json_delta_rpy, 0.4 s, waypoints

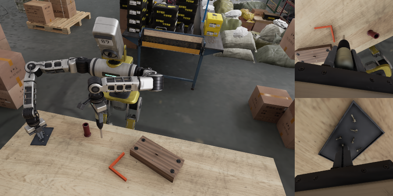R 421 -391 16, 4 7 -100, -89 46 0, 2. L 446 55 349, 0 -1 -100, -70 -72 1, 36. Base. Camera 1074 384 1077, -75 -11 -65, -20 98 7

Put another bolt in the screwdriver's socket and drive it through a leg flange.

{"right": {"position": {"x": -0.9, "y": 0.0, "z": 8.0}, "rotation": {"roll": 0.5, "pitch": 0.0, "yaw": 0.5}, "grip": 0.00}, "left": {"position": {"x": 0.1, "y": -0.7, "z": 4.1}, "grip": 0.23}, "base": {"forward": -0.1, "left": 0.0, "turn_left": 0.0}}
